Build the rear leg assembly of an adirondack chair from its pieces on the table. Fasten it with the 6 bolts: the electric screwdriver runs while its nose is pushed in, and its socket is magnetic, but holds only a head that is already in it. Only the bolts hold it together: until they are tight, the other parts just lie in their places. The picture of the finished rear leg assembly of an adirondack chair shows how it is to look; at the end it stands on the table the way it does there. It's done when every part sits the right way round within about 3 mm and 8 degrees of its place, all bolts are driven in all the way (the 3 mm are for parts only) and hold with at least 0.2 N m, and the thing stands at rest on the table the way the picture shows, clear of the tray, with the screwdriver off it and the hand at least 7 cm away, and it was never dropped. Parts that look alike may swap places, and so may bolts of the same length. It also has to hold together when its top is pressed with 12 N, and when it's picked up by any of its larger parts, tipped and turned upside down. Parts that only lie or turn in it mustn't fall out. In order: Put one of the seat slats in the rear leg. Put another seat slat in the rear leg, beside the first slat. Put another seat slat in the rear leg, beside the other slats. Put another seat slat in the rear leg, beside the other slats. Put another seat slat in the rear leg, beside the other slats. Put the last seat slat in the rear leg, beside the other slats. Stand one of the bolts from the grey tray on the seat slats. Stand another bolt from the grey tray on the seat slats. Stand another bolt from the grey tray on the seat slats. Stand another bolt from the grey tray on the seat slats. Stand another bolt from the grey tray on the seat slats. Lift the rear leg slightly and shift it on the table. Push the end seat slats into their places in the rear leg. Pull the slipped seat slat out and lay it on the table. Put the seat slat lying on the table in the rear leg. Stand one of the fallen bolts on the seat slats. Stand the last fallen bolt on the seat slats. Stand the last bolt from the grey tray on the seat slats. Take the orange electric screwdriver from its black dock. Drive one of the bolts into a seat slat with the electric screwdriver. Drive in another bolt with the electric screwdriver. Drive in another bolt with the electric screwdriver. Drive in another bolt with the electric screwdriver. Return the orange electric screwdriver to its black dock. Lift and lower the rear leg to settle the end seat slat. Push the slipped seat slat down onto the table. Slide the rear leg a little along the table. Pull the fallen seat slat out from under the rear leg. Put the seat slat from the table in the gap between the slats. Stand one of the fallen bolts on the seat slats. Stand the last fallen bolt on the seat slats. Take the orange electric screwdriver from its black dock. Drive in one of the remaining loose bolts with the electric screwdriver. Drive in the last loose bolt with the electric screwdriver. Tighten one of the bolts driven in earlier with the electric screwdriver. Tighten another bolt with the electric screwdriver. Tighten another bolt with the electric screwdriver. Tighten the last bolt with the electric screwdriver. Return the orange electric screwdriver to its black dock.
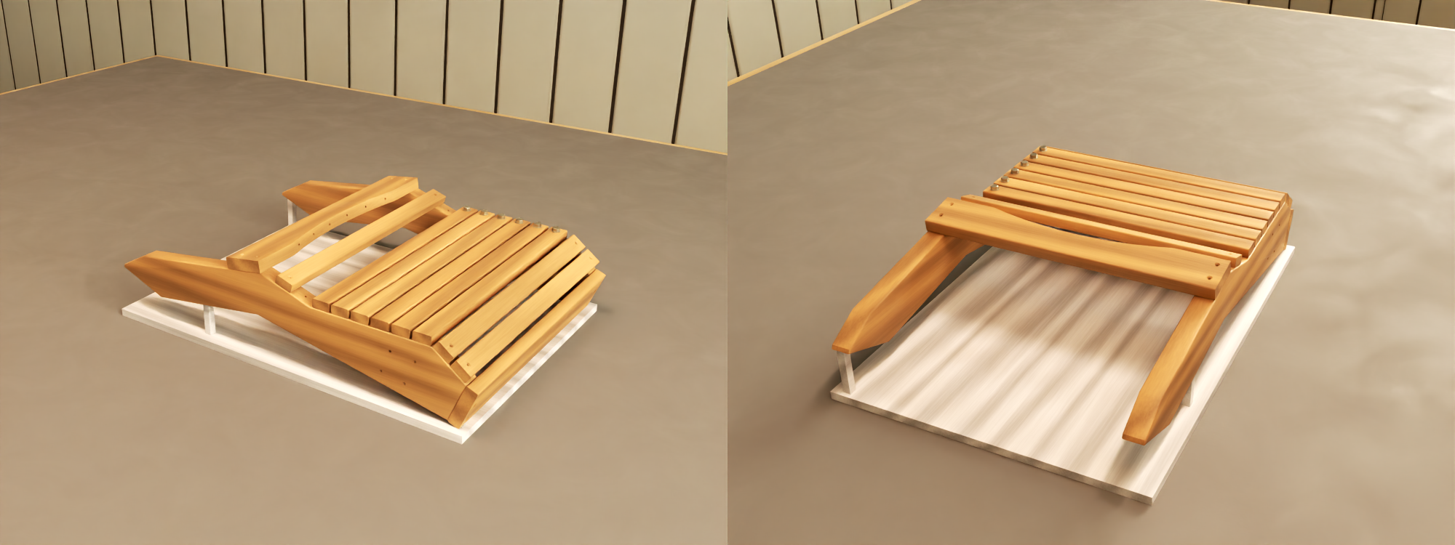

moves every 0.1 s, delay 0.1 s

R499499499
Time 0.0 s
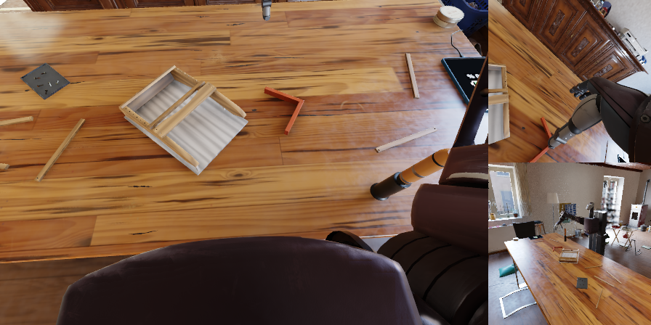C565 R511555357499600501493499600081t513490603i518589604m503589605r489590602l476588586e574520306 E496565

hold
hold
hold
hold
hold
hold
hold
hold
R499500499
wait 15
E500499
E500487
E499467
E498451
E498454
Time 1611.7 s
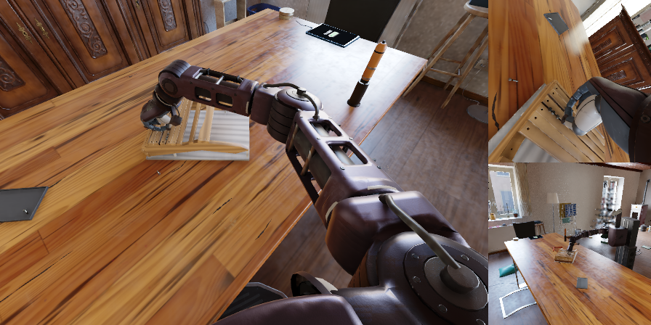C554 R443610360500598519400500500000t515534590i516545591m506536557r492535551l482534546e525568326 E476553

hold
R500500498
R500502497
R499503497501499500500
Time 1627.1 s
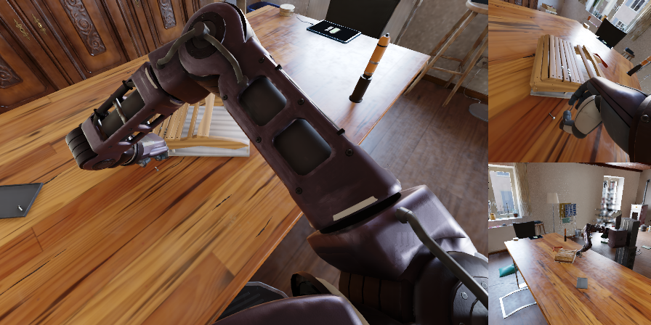C554 R442610332483598513555499584005t514527590i515552591m506536562r492534555l482533550e495533314 E476553

R501519495500508500500
R501520497
R500518499
R499513499
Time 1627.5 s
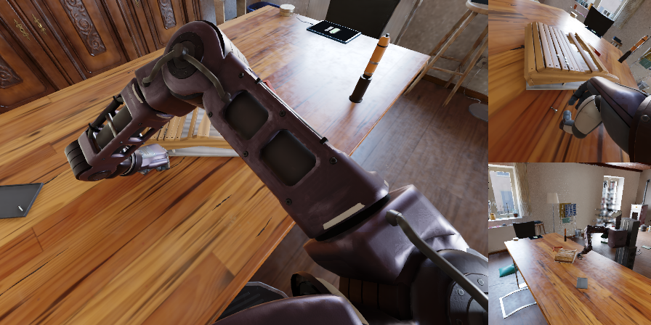C554 R442616331485598515565499576005t514527590i515552591m506536562r492534555l482533550e490538312 E476553

hold
R500501499
hold
hold
hold
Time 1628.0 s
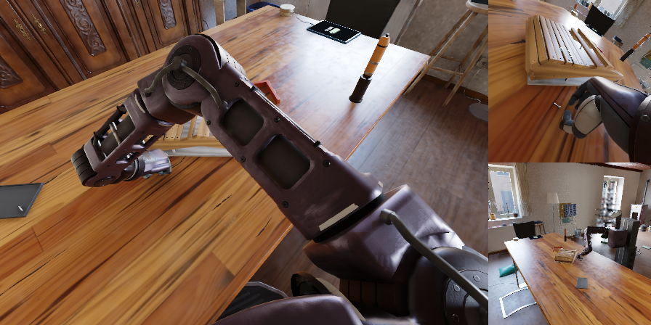C554 R442620331485598515565499576005t514527590i515552591m506536562r492534555l482533550e490540312 E476553

hold
hold
R500500499
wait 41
R500500500
R499501501500497500500
R497503504500493500500e505505504
R495505507500487500500e509509508
R495507509500485500500e512511510
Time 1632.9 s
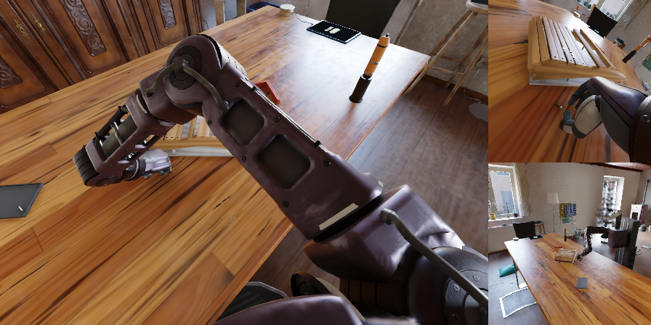C554 R442620331484598514562499578005t514527590i515552591m506536562r492534555l482533550e490541312 E476553

R497508508500487500500
R498508505500492500500e508511506
R498505502
Re504509504
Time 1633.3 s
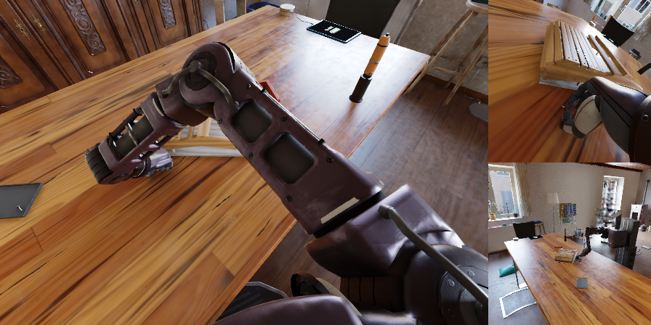C554 R440623334482598511548499588005t514527590i515552591m506536562r492534555l482533550e494544315 E476553

R499500500
hold
hold
hold
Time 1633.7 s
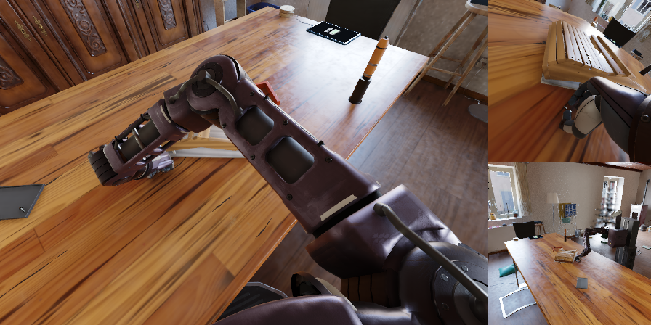C554 R440626335482598511548499588005t514527590i515552591m506536562r492534555l482533550e495549316 E476553

hold
hold
R500501499e503504502
hold
R500502499
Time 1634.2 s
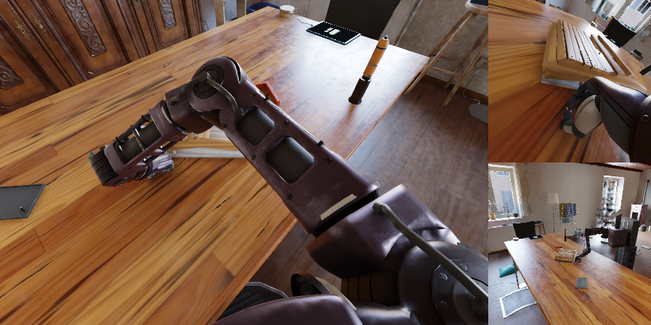C554 R440627335482598511548499588005t514527590i515552591m506536562r492534555l482533550e495550316 E476553

hold
R499501499
R500499499
Rt500499501
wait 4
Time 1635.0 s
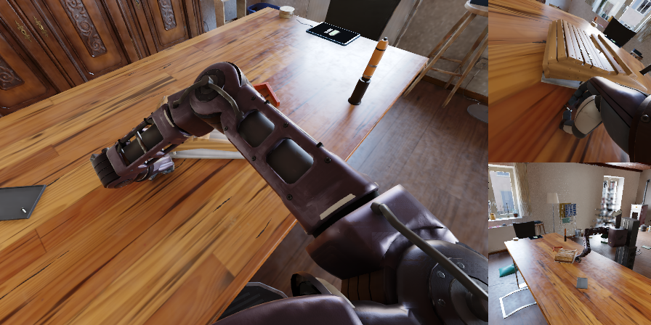C554 R440628335482598511548499588006t514526591i515552591m506536562r492534555l482533550e495551316 E476553

hold
R499500500
R499501500
hold
R500501499t501503499i501497499m500500499r500500499l500500499
Rt501505498i501495498m500500497r500500497l500500498
Rl501500498
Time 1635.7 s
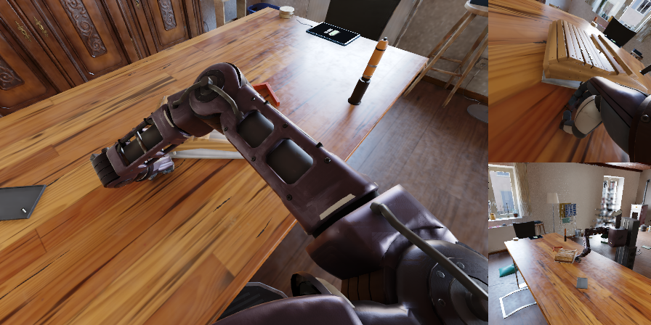C554 R440628335482598511548499588005t514527590i515552591m506536562r492534555l482533550e495552316 E476553

Rt500504499i500497499m500500497l501500498
Ri500498500m500500497r500500498l501500498
R500500499t500501500i500499500r500500498l500500498
Rt500502500i500498500m500500497r500500498l500500498
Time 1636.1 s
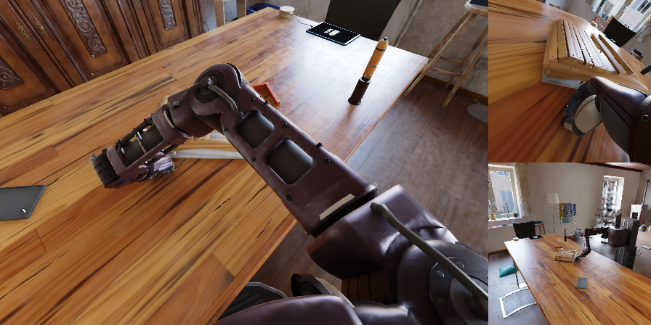C554 R440628335482598511548499588000t515532589i516547590m506536558r492534552l483533548e495552316 E476553

Rt500503500i500498500r500500498l500500498
R500501499t500502500m500500498
Rt500502500m500501498r499501499l500501499
Ri500498500
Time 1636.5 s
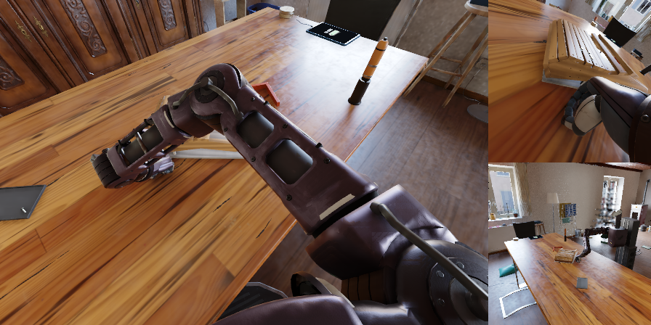C554 R440628335482598511548499588000t515534589i516546590m506536556r492534550l483533545e495552316 E476553

hold
R500500499500499500500r500501499l500501499
Rt500502500m500500501
Ri500498499
